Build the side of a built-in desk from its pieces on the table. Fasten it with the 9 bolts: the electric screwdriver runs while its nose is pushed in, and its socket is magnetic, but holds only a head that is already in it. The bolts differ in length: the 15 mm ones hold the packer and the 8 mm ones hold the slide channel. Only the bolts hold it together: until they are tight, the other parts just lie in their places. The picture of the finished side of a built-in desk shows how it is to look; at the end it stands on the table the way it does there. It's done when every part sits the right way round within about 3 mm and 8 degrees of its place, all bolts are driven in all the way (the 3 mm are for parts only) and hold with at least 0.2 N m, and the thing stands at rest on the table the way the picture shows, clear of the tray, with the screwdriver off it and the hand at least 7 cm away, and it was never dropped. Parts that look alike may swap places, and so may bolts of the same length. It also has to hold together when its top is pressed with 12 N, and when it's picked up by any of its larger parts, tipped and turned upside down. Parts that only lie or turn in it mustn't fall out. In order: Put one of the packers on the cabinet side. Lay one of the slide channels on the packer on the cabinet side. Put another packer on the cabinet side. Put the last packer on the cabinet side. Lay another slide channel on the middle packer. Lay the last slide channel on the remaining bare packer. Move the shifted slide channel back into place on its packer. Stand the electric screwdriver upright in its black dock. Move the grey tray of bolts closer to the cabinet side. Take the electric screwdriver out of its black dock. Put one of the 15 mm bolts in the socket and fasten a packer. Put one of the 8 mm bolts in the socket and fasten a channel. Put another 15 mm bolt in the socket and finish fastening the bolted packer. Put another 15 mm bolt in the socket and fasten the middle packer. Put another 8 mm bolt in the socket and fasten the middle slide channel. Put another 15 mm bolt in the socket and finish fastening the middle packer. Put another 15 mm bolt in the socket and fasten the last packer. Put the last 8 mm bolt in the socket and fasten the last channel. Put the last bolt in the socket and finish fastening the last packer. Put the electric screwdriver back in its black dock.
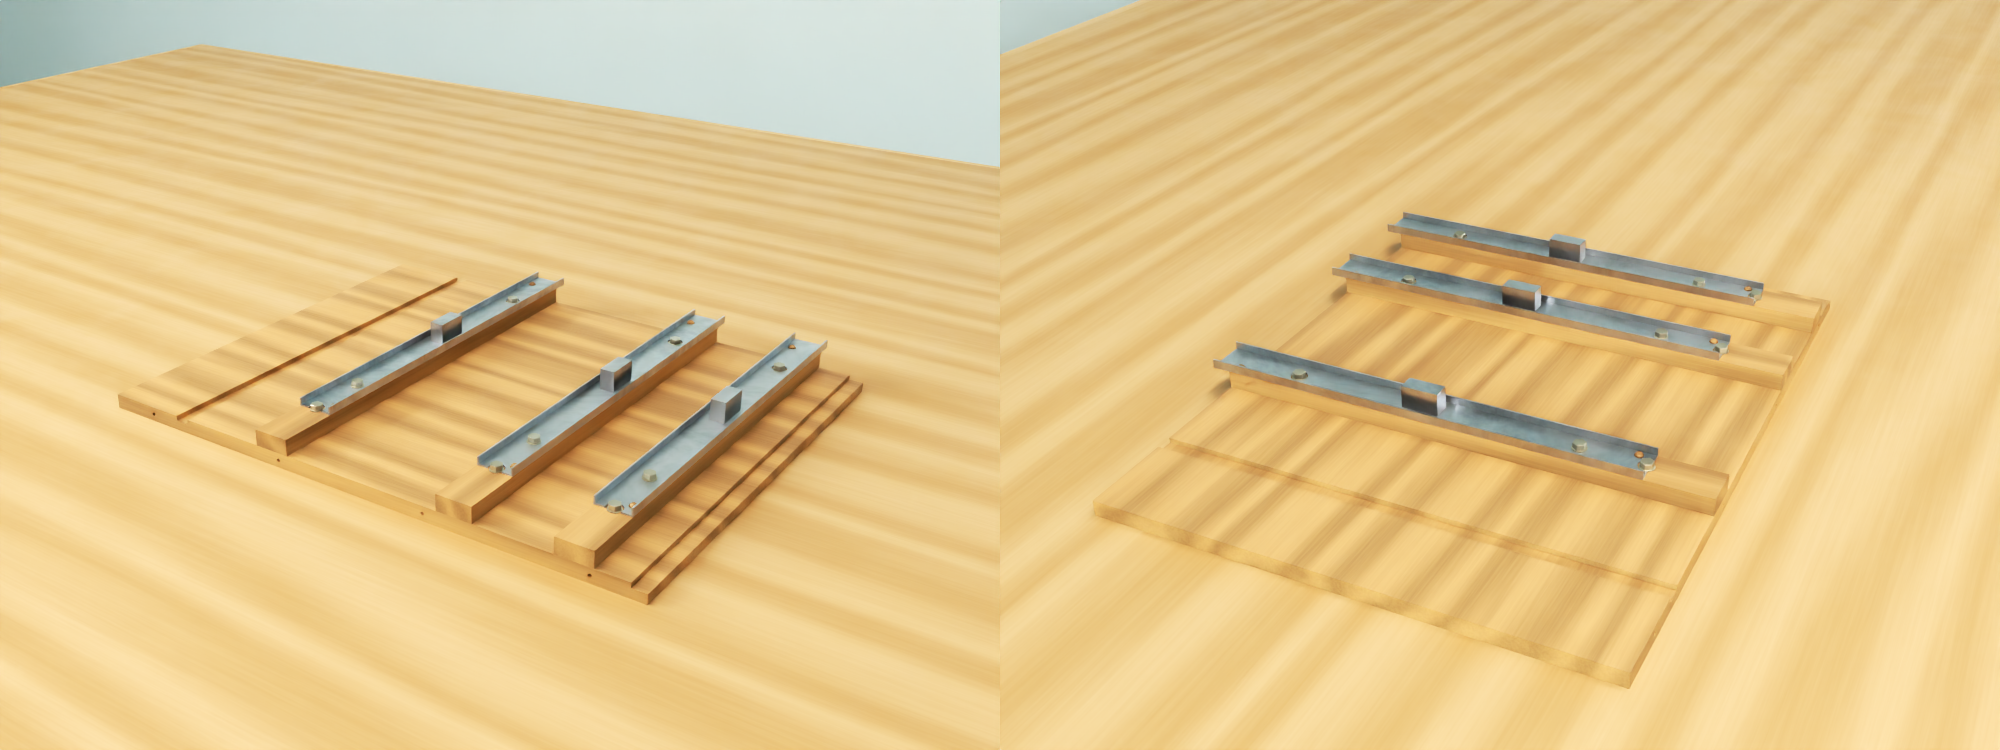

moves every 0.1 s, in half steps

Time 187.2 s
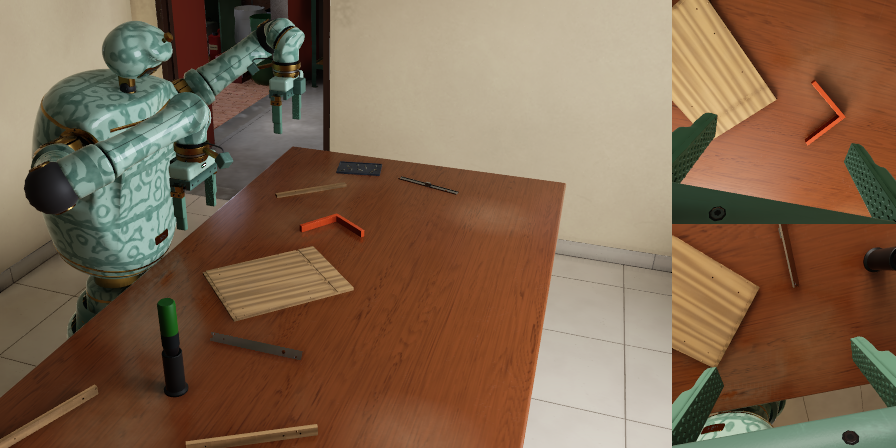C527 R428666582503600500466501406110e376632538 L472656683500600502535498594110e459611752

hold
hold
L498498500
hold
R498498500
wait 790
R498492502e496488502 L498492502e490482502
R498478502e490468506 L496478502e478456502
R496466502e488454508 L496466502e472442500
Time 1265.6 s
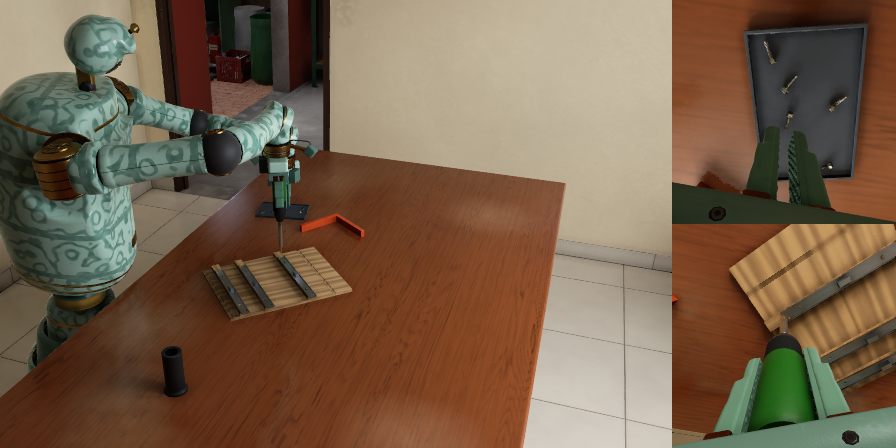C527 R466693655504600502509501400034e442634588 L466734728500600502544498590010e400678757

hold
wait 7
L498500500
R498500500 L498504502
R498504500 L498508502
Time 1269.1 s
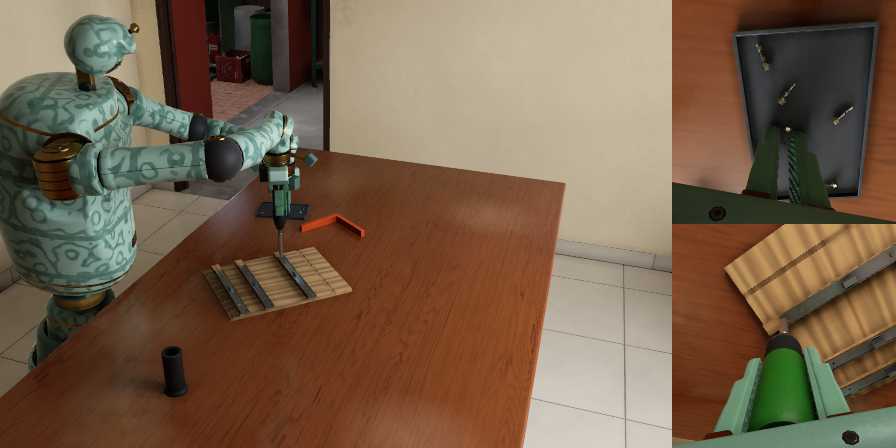C527 R466699655504600502509502400034e443638588 L466740729500600502544498590010e399680756

hold
hold
hold
hold
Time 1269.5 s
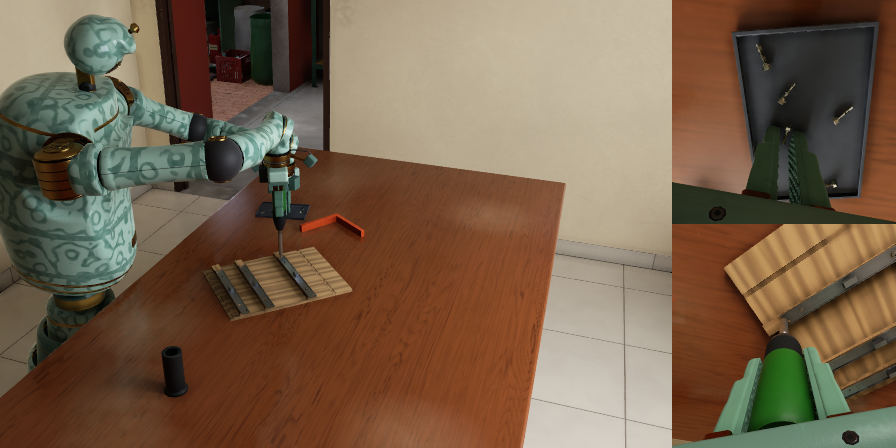C527 R466699655504600502509501400034e443638588 L466740729500600502544498590010e399680756

hold
hold
hold
hold
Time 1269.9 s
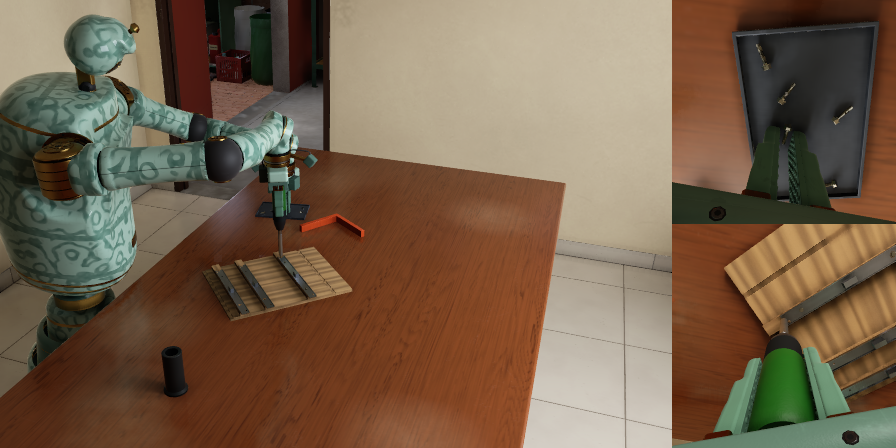C527 R466699655504600502509501400034e443638588 L466740729500600502544498590010e399680756

hold
R500498500
R500500500
R498502500
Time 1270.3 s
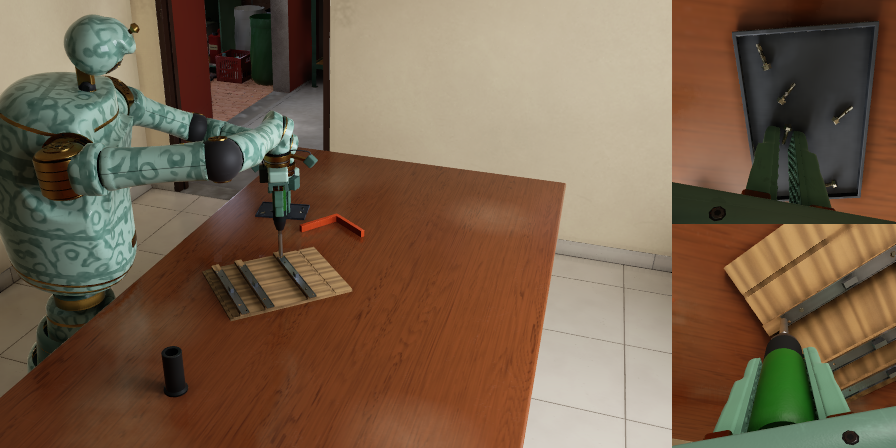C527 R466700655504600502509501400034e443638588 L466740729500600502544498590010e399680756

hold
L500500500
hold
hold
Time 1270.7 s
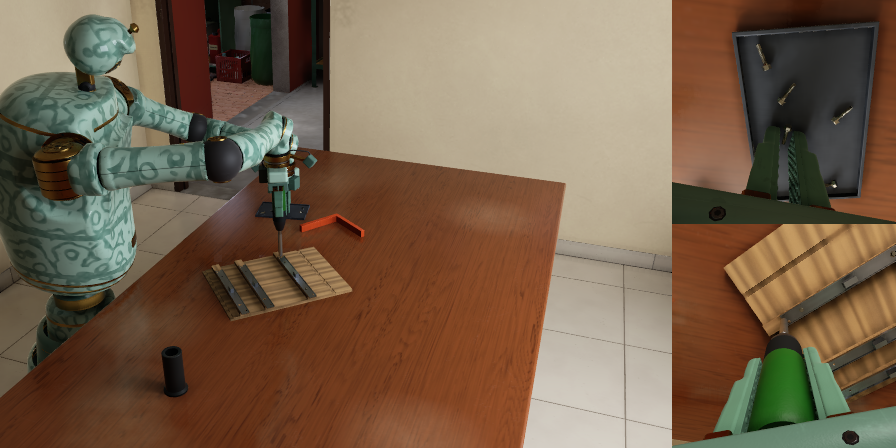C527 R466700655504600502509501400034e443638588 L466740729500600502544498590009e399680756

hold
hold
hold
hold
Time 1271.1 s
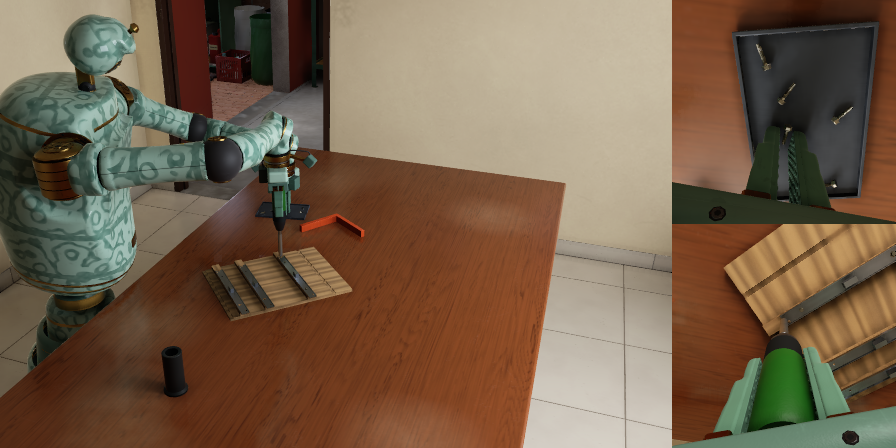C527 R466700655504600502509501400034e443638588 L466740729500600502544498590009e399680756

hold
hold
hold
R500502500
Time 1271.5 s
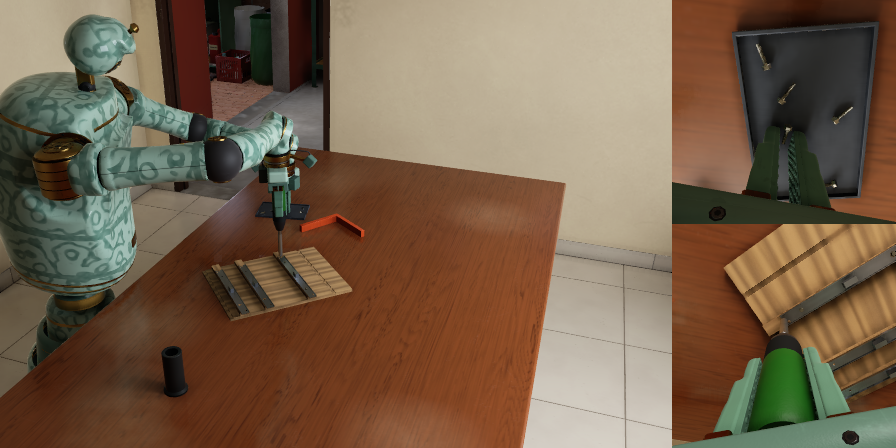C527 R466700655504600502509501400034e443638588 L466740729500600502544498590009e399680756

hold
hold
hold
hold
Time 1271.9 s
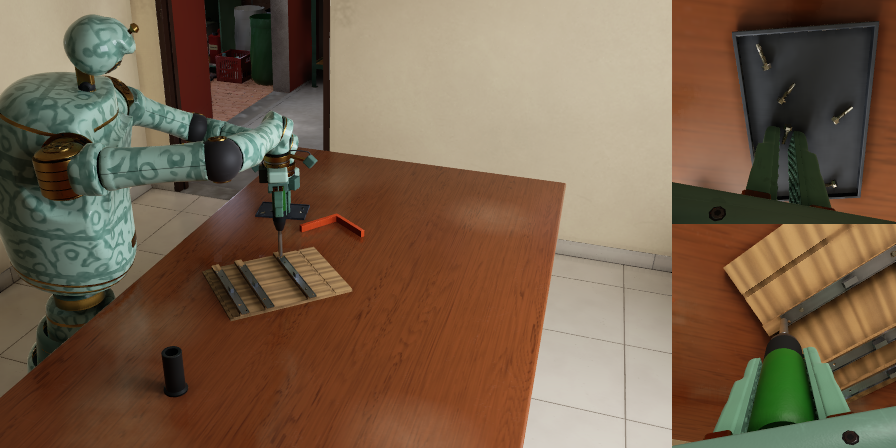C527 R466700655504600502509501400034e443638588 L466740729500600502544498590009e399680756

hold
hold
hold
hold
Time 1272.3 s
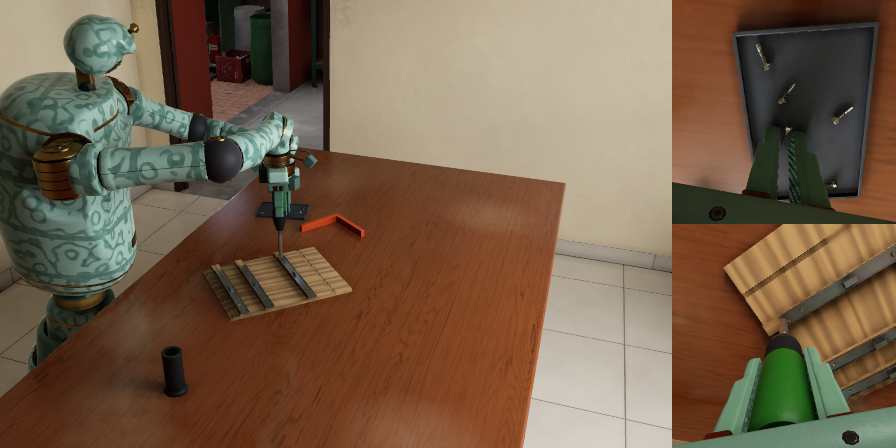C527 R466700655504600502509501400034e443638588 L466740729500600502544498590009e399680756

hold
hold
hold
hold
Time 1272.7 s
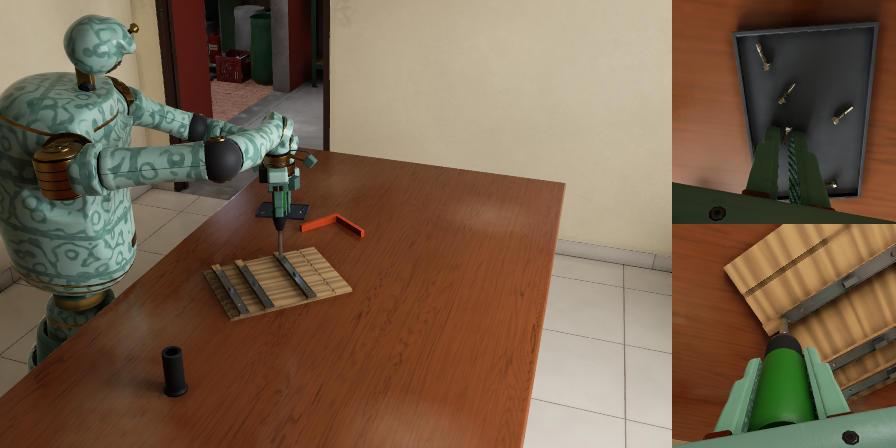C527 R466700655504600502509501400034e443638588 L466740729500600502544498590009e399680756

hold
hold
hold
hold
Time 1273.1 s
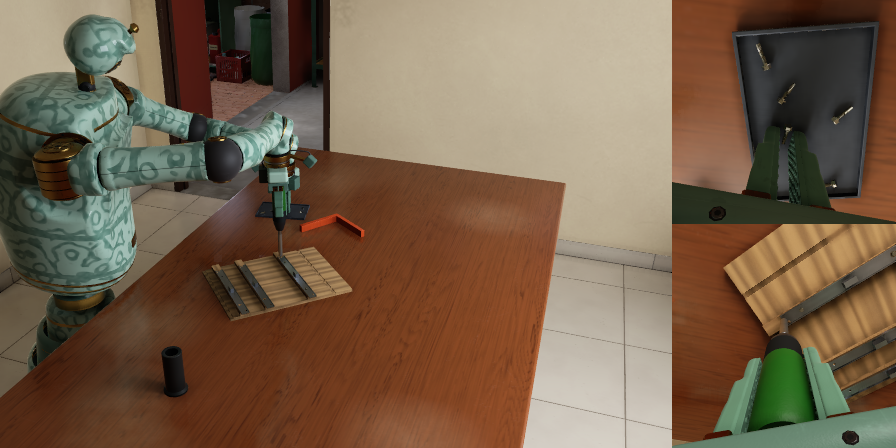C527 R466700655504600502509501400034e443638588 L466740729500600502544498590009e399680756

hold
hold
hold
hold
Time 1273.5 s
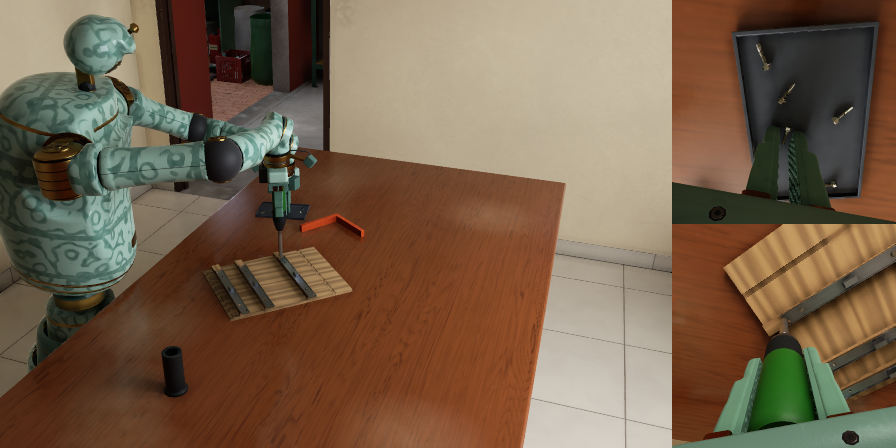C527 R466700655504600502509501400034e443638588 L466740729500600502544498590009e399680756

hold
hold
hold
hold
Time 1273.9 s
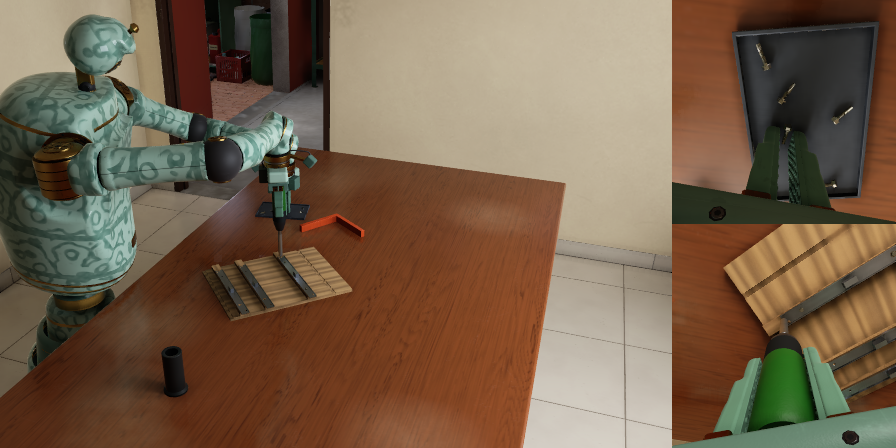C527 R466700655504600502509501400034e443638588 L466740729500600502544498590009e399680756

hold
hold
hold
hold
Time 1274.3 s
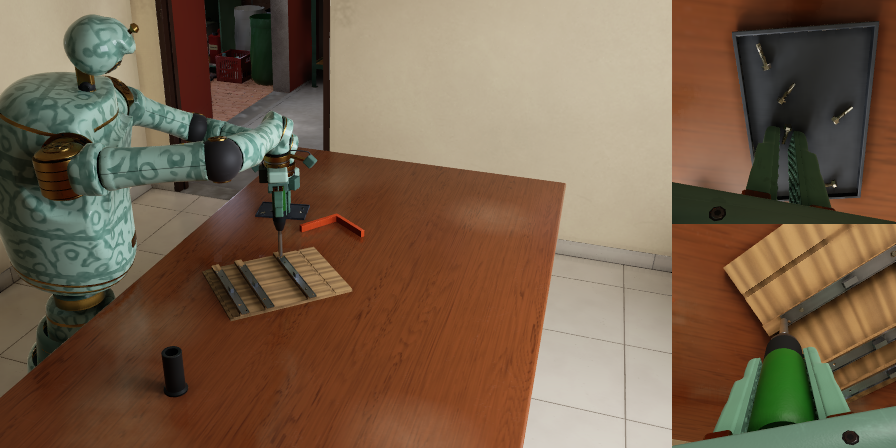C527 R466700655504600502509501400034e443638588 L466740729500600502544498590009e399680756

hold
hold
hold
hold
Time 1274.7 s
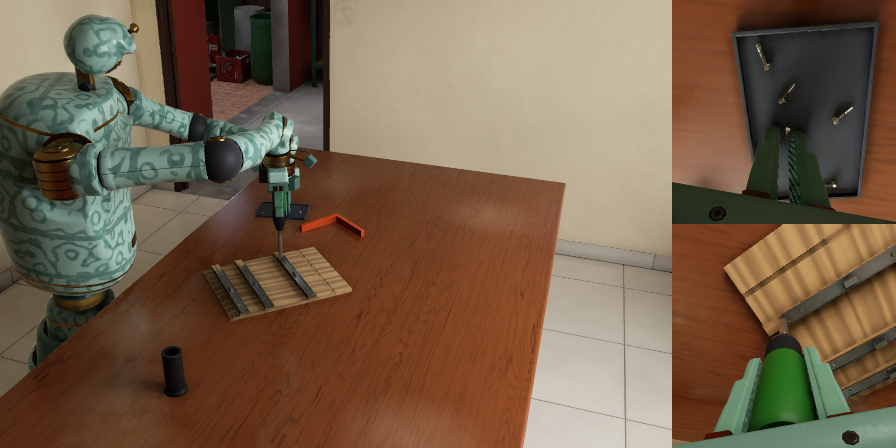C527 R466700655504600502509501400034e443638588 L466740729500600502544498590009e399680756

hold
hold
hold
hold
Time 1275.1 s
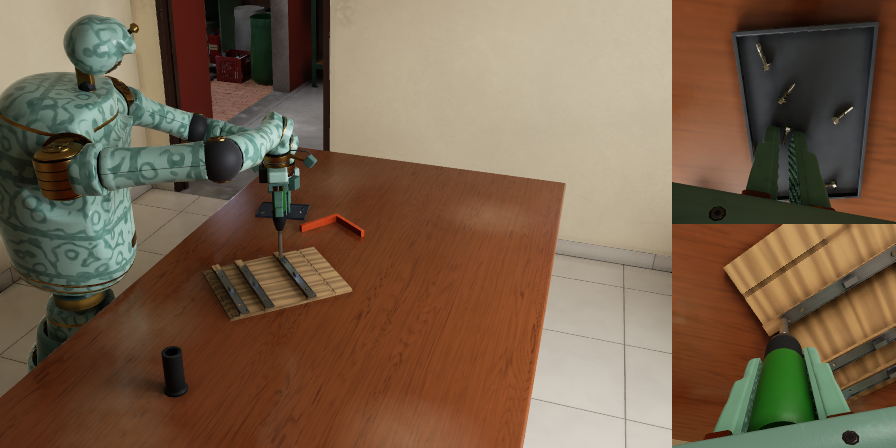C527 R466700655504600502509501400034e443638588 L466740729500600502544498590009e399680756

hold
hold
hold
hold
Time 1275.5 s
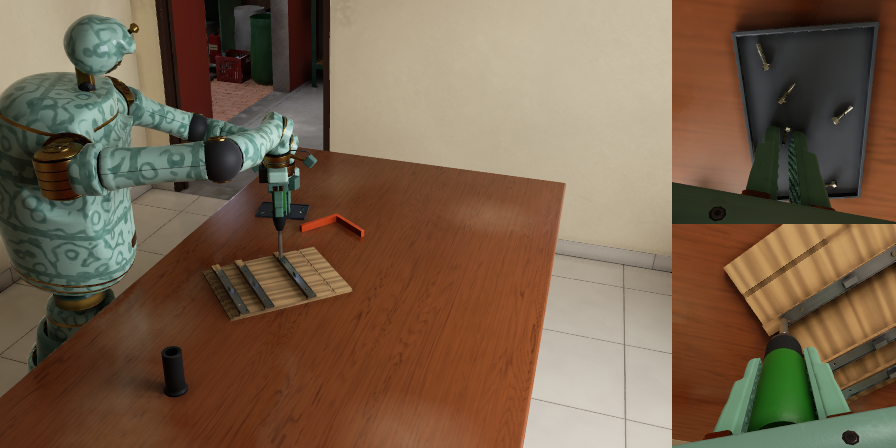C527 R466700655504600502509501400034e443638588 L466740729500600502544498590009e399680756

hold
hold
hold
hold
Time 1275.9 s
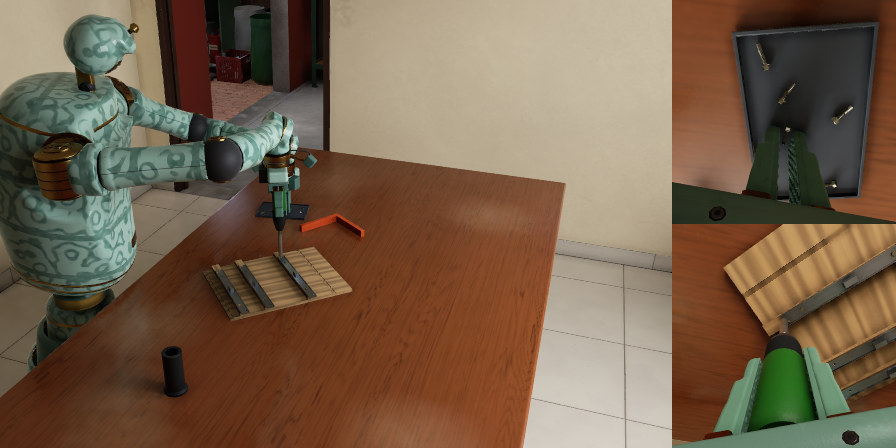C527 R466700655504600502509501400034e443638588 L466740729500600502544498590009e399680756

hold
hold
hold
hold
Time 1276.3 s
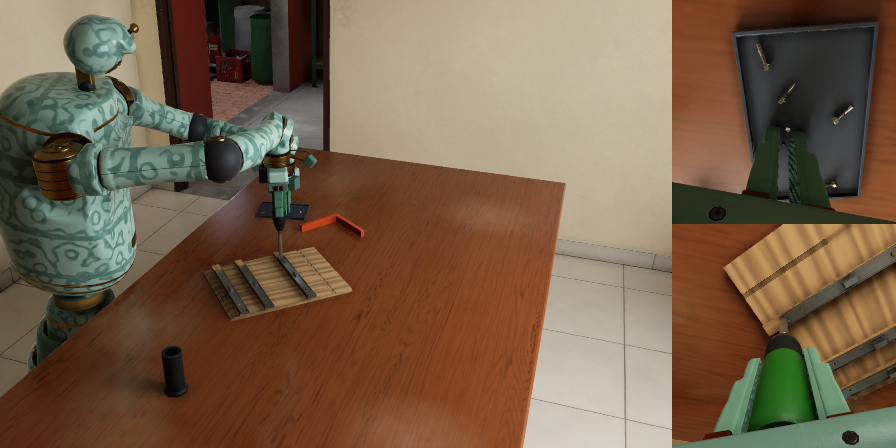C527 R466700655504600502509501400034e443638588 L466740729500600502544498590009e399680756

hold
hold
hold
hold
